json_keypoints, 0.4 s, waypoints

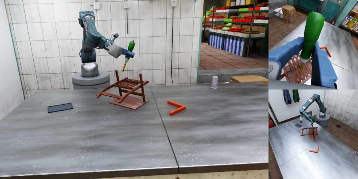R 605 363 310, -18 88 -44, 98 21 1, 25. Base. Camera 1924 324 534, -95 3 -32, 5 100 -3
{"arm": {"points": [626.7, 257.5, 362.9, 582.7, 358.3, 309.8, 626.9, 367.6, 310.2]}, "base": [0.0, 0.0, 0.000]}

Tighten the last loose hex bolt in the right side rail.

{"arm": {"points": [568.7, 241.8, 358.5, 551.0, 358.7, 335.6, 570.9, 360.0, 335.8]}}
